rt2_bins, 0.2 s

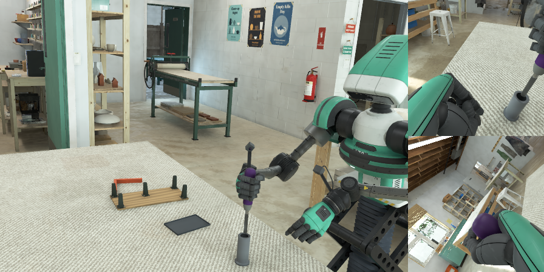R 637 82 281, -9 99 11, 99 9 8, 0, tips 35 63 103, 20 35 71, 5 36 68, -9 33 62, -22 32 59. L 561 124 135, 32 -55 -77, -87 -50 0, 0, tips 21 -44 81, 17 -48 125, 6 -43 74, -10 -40 66, -22 -39 60. Base. Camera 1304 877 686, -48 -84 -25, -87 49 5

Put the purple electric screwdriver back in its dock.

0 127 129 110 128 128 128 255 128 128 128 128 128 128 128 128 128 128 128 128 128 128 128 128 128 128 128 128 128 255 128 128 128 128 128 128 128 128 128 128 128 128 128 128 128 128 128 128
